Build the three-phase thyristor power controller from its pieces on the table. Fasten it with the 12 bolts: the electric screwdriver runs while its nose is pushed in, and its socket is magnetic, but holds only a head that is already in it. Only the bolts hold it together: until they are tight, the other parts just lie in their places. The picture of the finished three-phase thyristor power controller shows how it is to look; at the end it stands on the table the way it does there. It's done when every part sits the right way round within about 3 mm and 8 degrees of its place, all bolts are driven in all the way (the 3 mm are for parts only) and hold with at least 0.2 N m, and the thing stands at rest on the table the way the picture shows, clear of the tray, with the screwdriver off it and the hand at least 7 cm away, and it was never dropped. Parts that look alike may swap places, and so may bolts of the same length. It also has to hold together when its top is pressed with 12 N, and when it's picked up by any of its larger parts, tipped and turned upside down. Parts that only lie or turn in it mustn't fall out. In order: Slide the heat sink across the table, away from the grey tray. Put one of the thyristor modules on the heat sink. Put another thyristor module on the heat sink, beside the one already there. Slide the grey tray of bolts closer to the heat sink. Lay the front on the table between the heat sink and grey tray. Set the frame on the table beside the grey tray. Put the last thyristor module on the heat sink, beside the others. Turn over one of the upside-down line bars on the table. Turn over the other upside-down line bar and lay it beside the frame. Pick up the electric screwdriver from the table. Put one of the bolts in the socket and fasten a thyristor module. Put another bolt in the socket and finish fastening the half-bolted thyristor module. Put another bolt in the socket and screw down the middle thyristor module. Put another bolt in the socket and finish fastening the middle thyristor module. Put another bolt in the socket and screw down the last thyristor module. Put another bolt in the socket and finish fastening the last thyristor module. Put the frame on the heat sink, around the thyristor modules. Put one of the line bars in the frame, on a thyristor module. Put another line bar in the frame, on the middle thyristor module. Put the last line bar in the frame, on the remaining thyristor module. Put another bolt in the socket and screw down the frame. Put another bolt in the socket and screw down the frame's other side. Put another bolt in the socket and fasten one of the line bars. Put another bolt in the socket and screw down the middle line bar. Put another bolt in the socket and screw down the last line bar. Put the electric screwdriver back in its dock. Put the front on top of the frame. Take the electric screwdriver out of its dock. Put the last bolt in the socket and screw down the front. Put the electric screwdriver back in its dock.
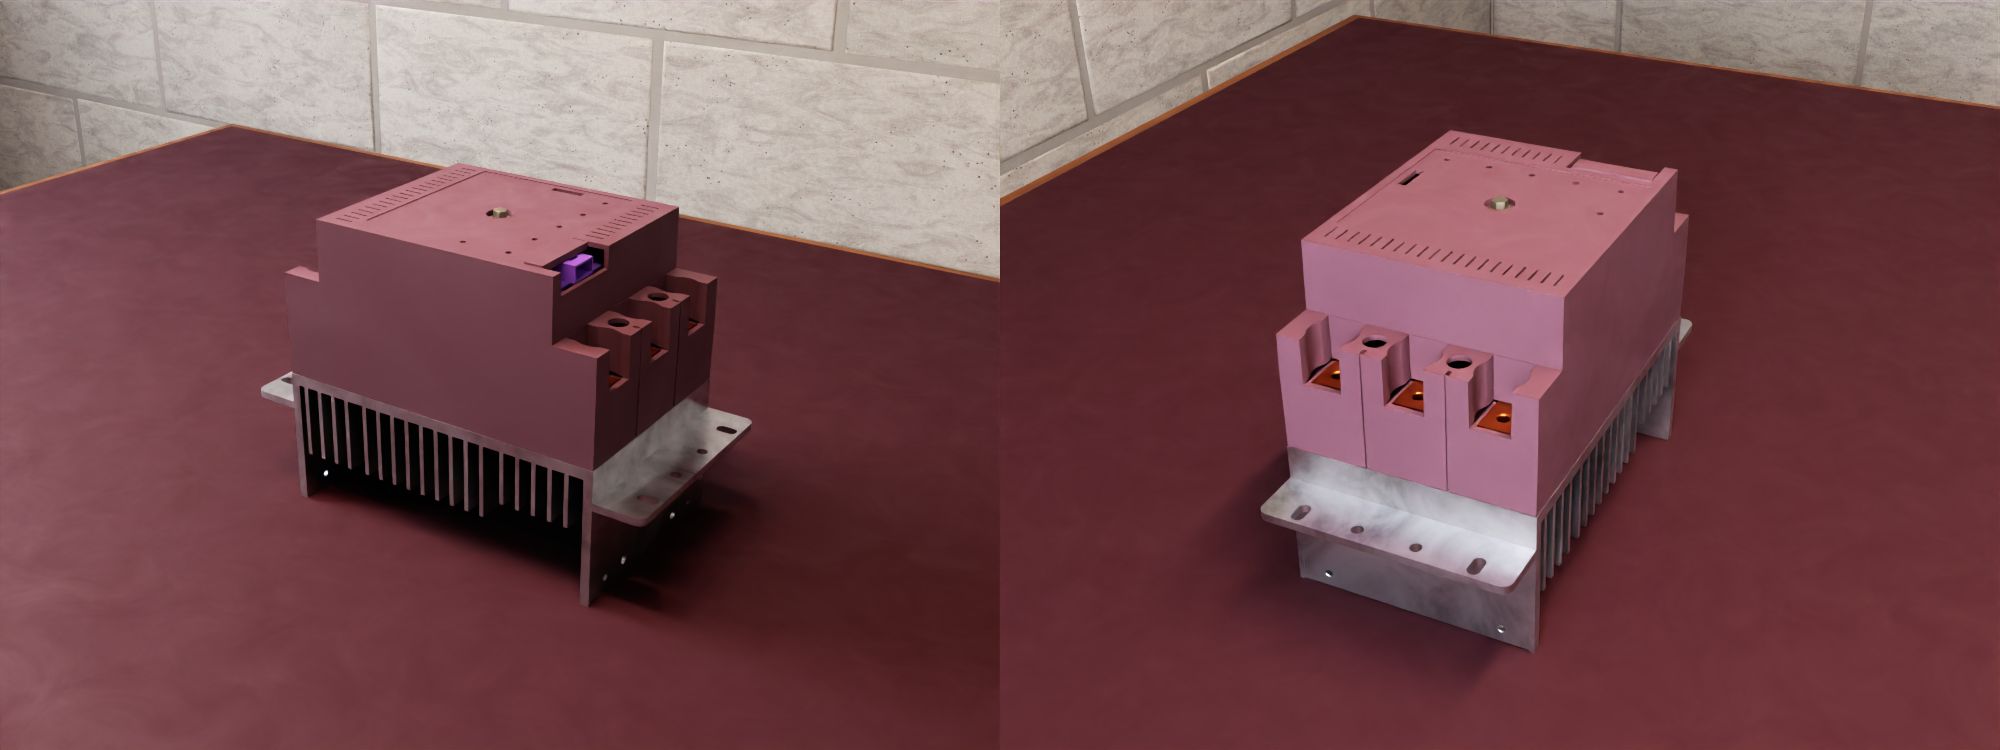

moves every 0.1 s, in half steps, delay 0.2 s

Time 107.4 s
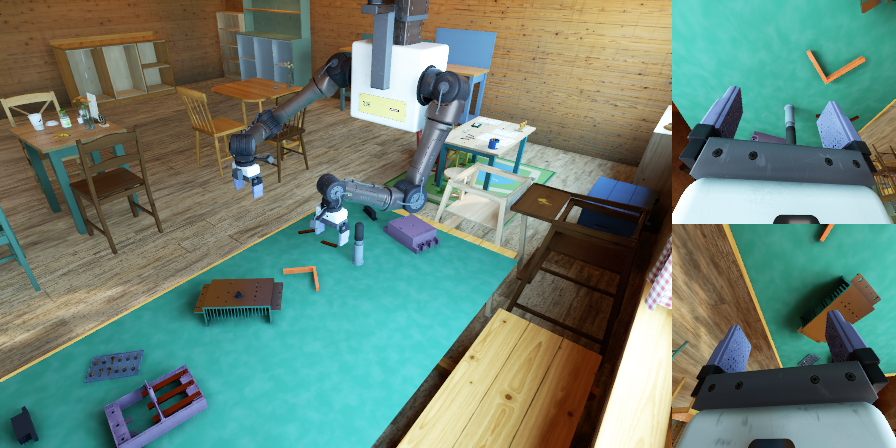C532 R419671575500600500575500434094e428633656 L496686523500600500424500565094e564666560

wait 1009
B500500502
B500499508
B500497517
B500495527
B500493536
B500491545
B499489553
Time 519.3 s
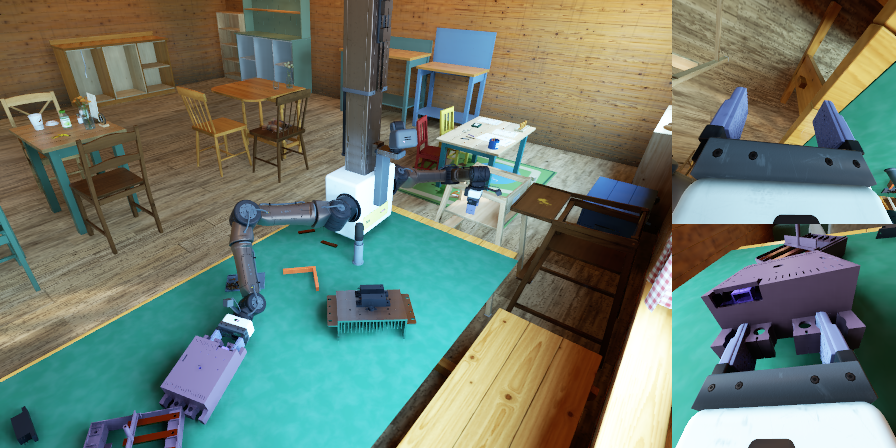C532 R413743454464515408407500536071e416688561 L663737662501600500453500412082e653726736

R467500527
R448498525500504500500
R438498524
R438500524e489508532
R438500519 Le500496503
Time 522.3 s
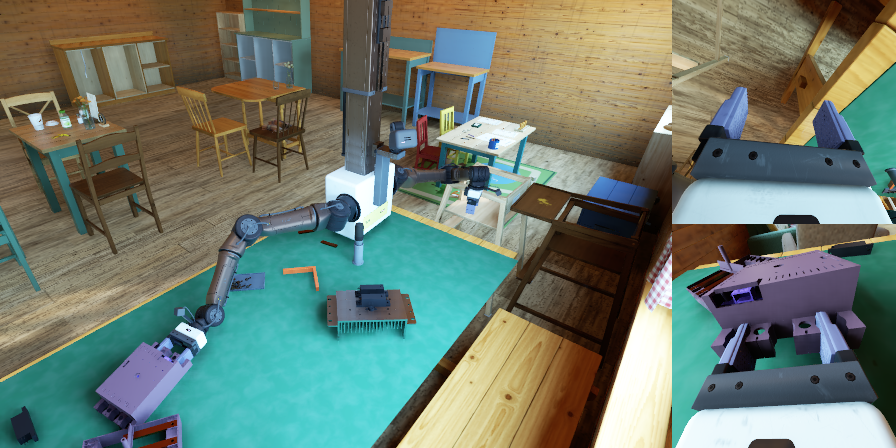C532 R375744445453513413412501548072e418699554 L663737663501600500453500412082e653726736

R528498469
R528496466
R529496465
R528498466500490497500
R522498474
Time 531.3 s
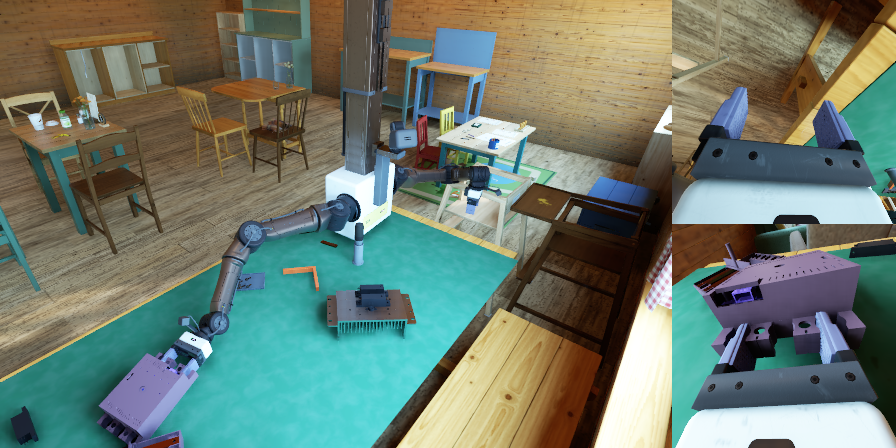C532 R382744435456513411411501545072e422701546 L663737662501600500453500412082e653725736

R543498473501488498500 B507499486
R550498468501486498500 B508500483
R556500464500486500500 B509500480
R559500463500486500500 B509500479
R560498462500484500500 B510500478
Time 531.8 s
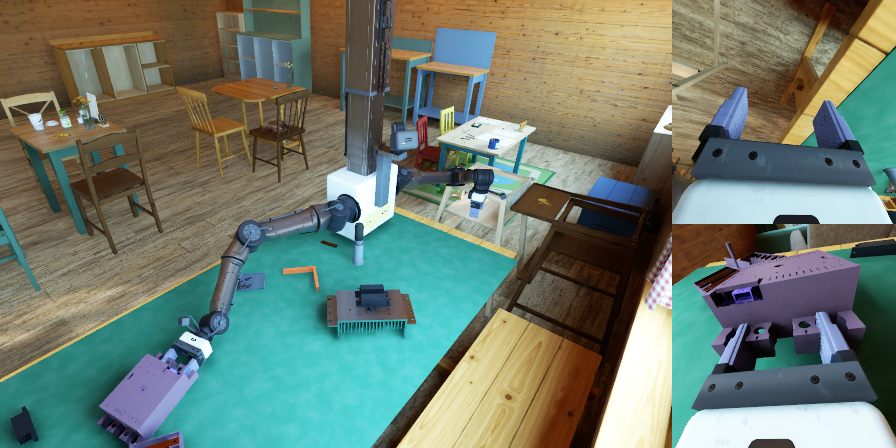C532 R382744435456513411410500544072e421701547 L665737655500600500449500414082e658725728

R562498460501484498500 B510500477
R562498460500484500500 B511501477
R560500462500486500500 B510501478
R559500463498486499500 B510500479
R553498464500486500500 B509501481
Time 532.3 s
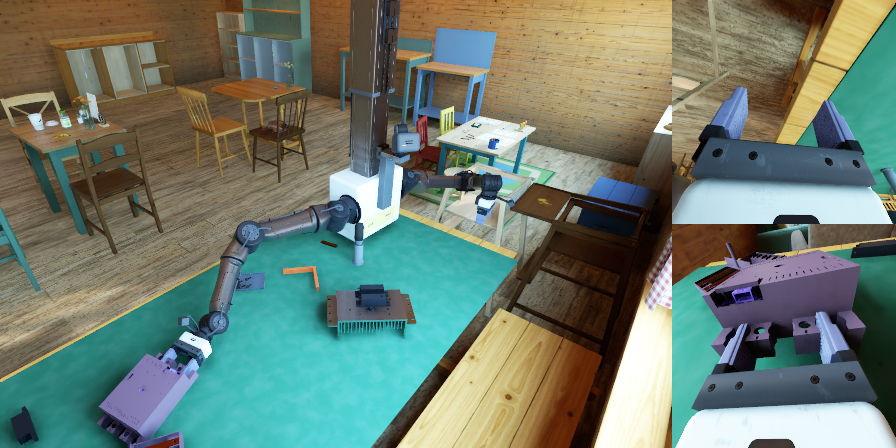C532 R382744435456513411410500544072e420702548 L670737639500600500442500419082e668725714

R545496467501486498500 B508501483
R541498472500490500500 B506501485
R535498477500490500500 B505501488
R524498484 B504500492
B502500496
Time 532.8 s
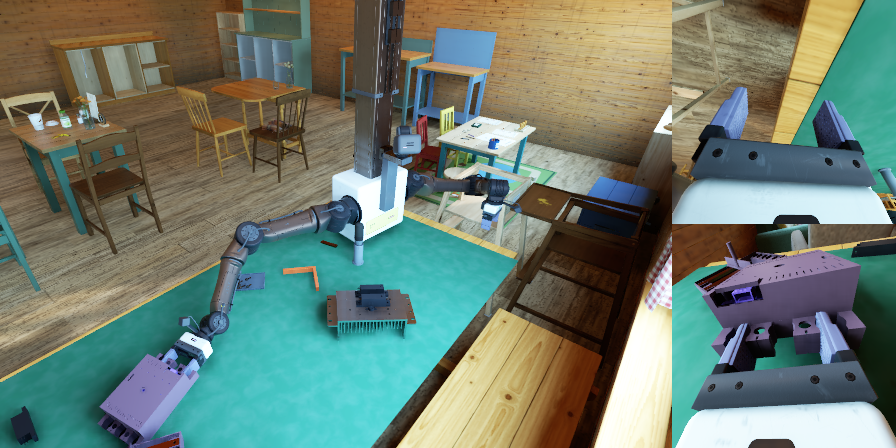C532 R383744435456513411410500544072e420704548 L673737627500600500437500423082e676725702

R508498494
hold
hold
hold
hold
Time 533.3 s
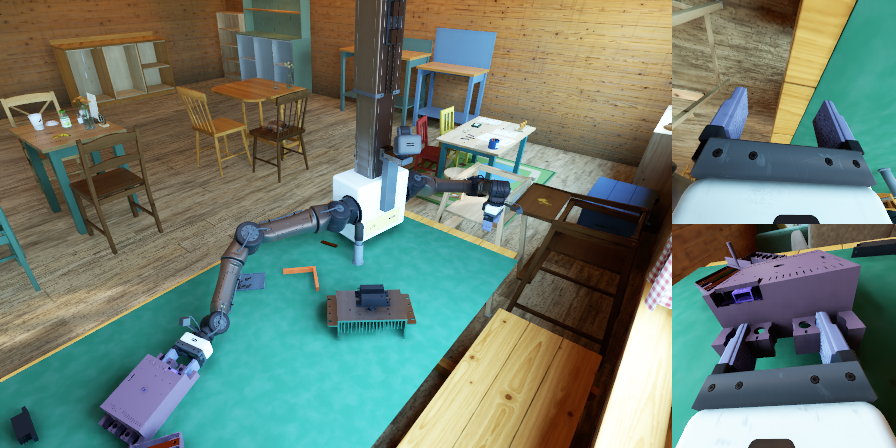C532 R383744435456513411410500544072e419704548 L673737626500600500436500423082e678725699

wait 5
R501498498500500500500
hold
hold
hold
hold
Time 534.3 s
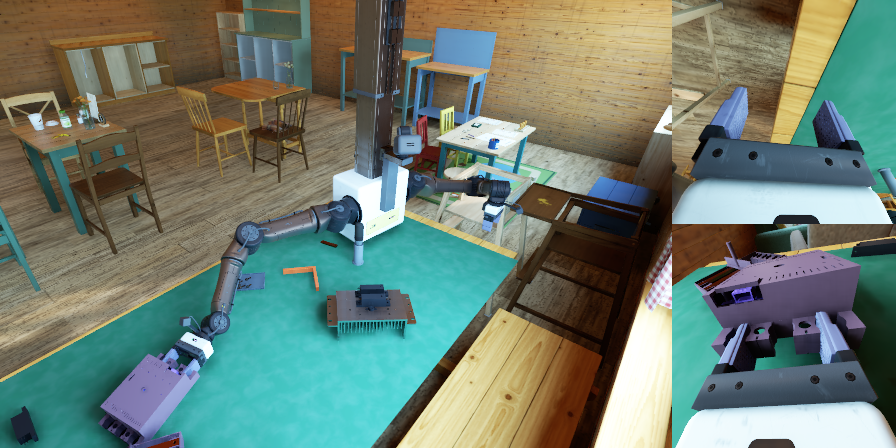C532 R383744435456513411411501545072e419704548 L673737625501600500436500423082e678725699

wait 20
R499498502498502499500
R495494506500506497500
R484492507501508498500
R469494500501508498500
R467496493
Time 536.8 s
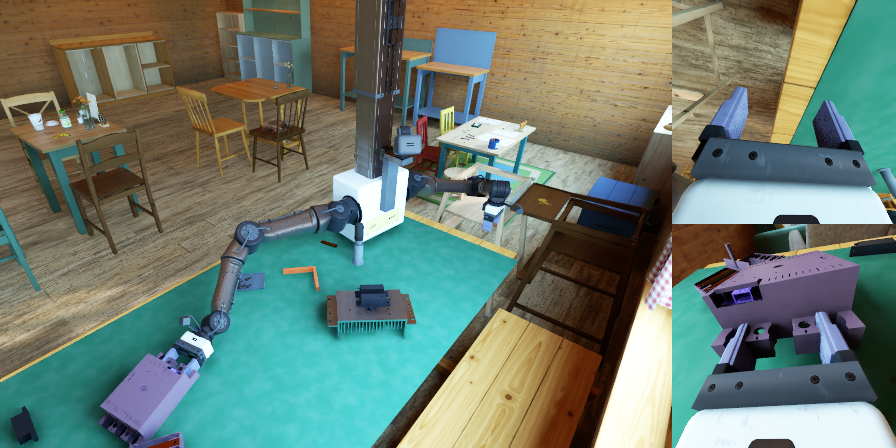C532 R383744435455514412411501546071e419703549 L673737625501600500436500423082e678725699

R479498493
hold
hold
hold
hold
hold
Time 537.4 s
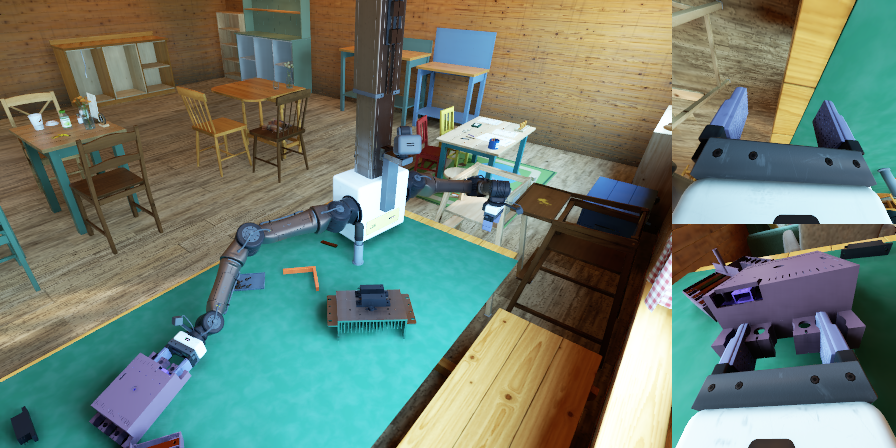C532 R377743435452515413413502548072e420704547 L673737625501600500436500423082e678725699

R493500496500502500500
R482500493
R476500491
R475500490498504499500
R476500488
R478500489500504500500
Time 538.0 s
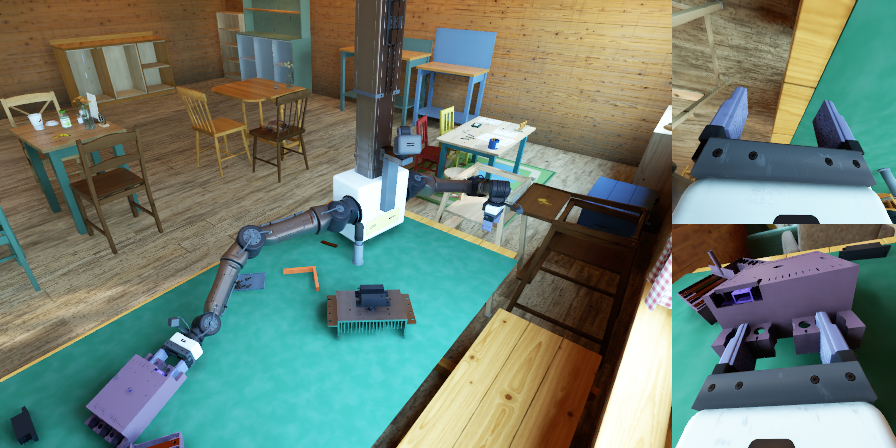C532 R374743433452514414413501549072e421705545 L673737625501600500436500423082e678725699

R478500489
R476498491
R482500490500504500500
R487500487
R498500483
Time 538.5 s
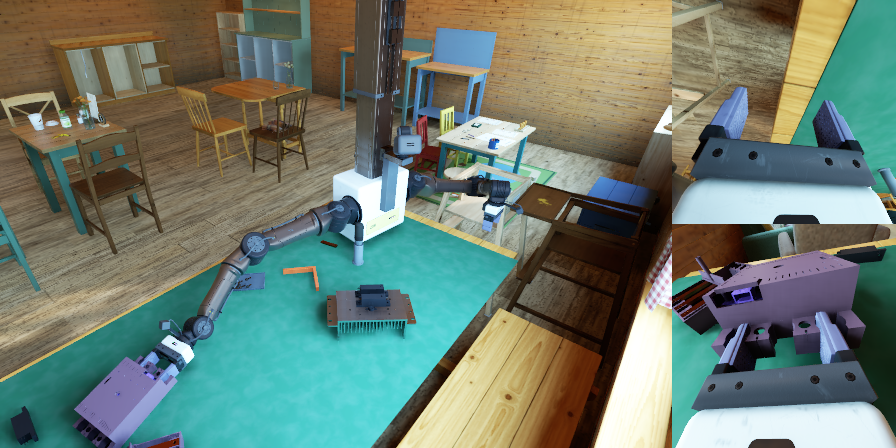C532 R369743431450515414414501550072e425709540 L673737625501600500436500423082e678725699

R508498484
R512498489
R507498495
hold
hold
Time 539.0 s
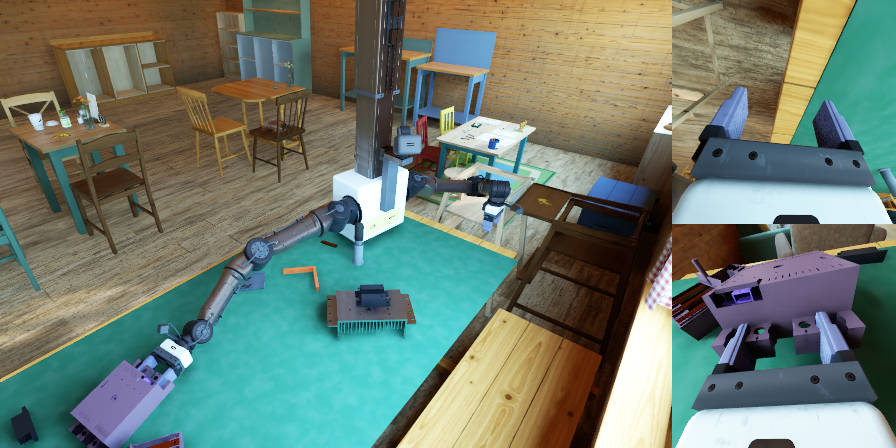C532 R368743427448515416415501553071e429712535 L673737625501600500436500423082e678725699

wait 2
R507498495
R513498487498498499500
R518498481498496499500
R524498478
R528498476
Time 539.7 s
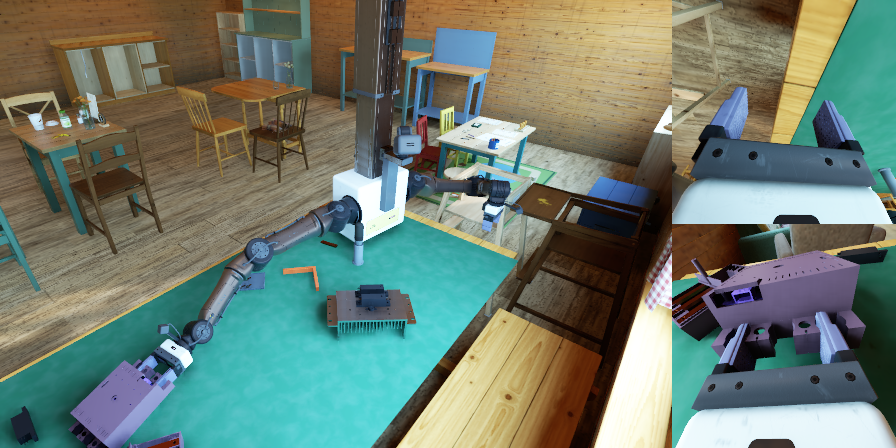C532 R369743427448515416415501553072e430712534 L673737625500600500436500423082e678725699

R530496476498492499500
R533494476
R533496476
R535496477500490500500
R535496477
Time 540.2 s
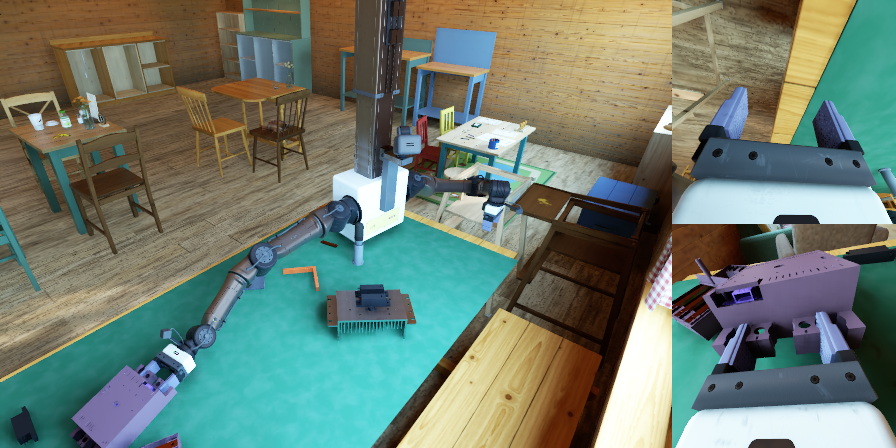C532 R372743422447514416415501553072e434715530 L673737626500600500436500423082e678725699

R531498481498490499500
hold
hold
hold
hold
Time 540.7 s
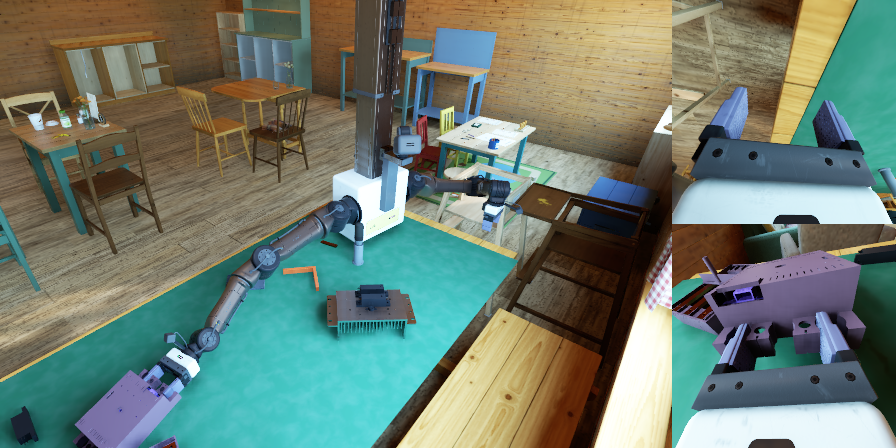C532 R376743419449514415414502552072e436716528 L673737625500600500436500423082e678725699

R511496496
hold
hold
hold
hold
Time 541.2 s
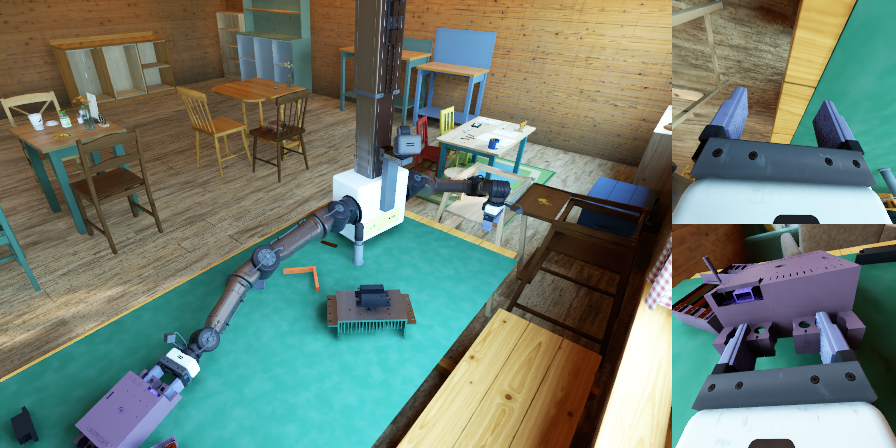C532 R376743419449514415414502551072e436716528 L673737625500600500436500423082e678725699

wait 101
R509498505
R507500514
R503502521497494500500
R500502526
R496502517498500499500
hold
